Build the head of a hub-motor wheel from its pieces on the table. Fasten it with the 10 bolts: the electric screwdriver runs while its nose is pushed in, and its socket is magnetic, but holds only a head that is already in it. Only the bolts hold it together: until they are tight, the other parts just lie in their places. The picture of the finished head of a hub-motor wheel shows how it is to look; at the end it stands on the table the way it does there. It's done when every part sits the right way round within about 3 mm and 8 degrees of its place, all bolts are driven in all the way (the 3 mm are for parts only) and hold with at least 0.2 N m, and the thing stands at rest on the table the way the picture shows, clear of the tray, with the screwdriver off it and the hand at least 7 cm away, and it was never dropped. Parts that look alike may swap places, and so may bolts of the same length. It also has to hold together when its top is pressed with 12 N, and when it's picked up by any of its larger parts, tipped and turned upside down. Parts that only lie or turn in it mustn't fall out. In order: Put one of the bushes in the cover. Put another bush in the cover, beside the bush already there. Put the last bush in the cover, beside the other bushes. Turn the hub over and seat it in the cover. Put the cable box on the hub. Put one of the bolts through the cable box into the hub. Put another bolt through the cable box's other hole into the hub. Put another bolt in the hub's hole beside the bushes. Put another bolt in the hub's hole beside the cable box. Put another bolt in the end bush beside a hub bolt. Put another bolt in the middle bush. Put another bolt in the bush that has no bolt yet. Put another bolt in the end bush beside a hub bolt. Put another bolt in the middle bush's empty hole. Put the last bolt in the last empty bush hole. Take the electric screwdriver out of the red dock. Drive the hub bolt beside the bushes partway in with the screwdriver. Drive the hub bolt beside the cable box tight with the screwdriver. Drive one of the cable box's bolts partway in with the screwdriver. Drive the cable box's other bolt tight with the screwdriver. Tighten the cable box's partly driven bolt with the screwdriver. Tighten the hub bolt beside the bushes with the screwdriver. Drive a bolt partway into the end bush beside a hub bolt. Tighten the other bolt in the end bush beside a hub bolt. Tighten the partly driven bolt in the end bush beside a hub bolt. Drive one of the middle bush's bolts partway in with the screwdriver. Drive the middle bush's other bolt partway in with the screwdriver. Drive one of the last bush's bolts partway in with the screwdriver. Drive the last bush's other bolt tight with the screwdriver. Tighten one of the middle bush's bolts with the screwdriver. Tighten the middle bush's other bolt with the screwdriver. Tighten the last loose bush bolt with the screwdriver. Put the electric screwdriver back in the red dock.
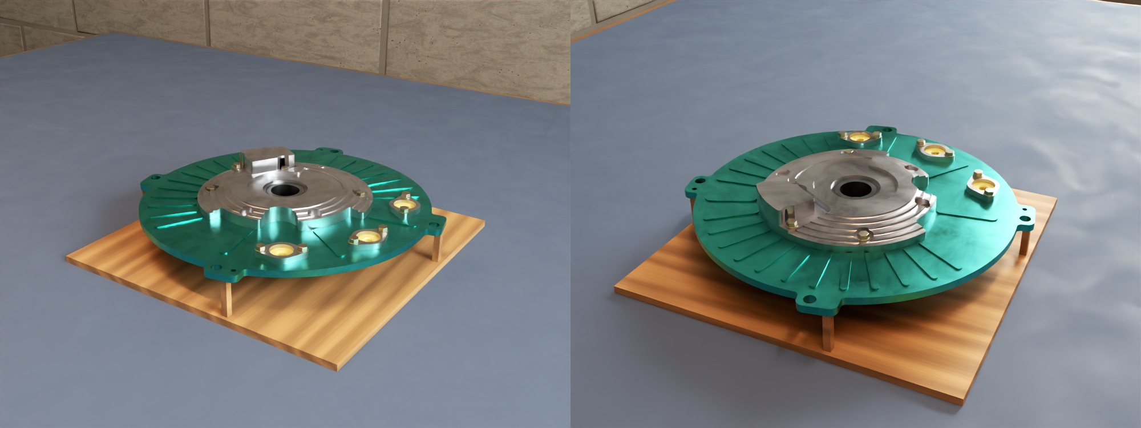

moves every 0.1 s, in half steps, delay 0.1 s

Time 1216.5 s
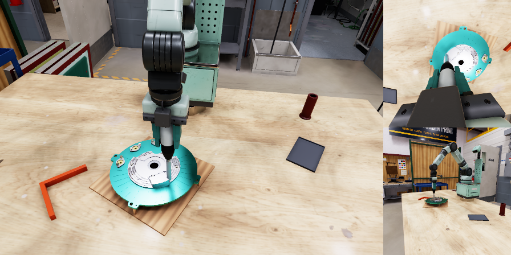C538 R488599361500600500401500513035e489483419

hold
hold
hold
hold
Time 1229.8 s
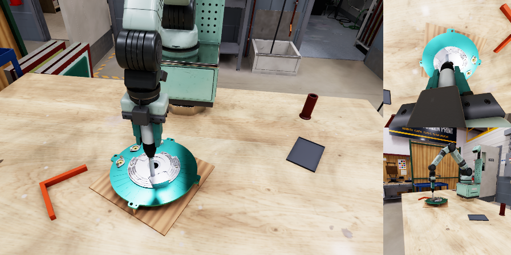C538 R477599362500600500401500513035e484483419

R500508502
R500510502
hold
hold
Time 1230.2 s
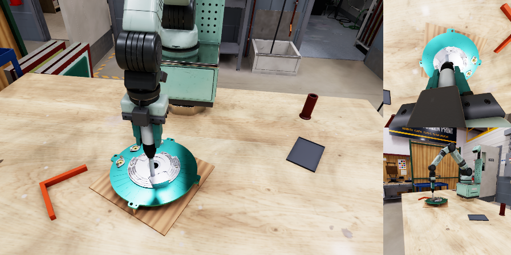C538 R477600362500600501401500513035e483483419

R500508502
R500510502
hold
R500510502
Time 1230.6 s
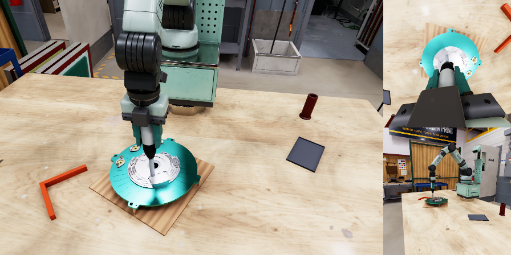C538 R477600362500600501401500513035e483483419

hold
hold
R500510502
hold
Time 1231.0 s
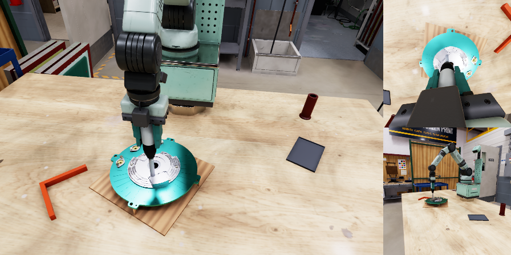C538 R477600362500600501401500513035e483483419

R500510502
hold
R500512502
hold
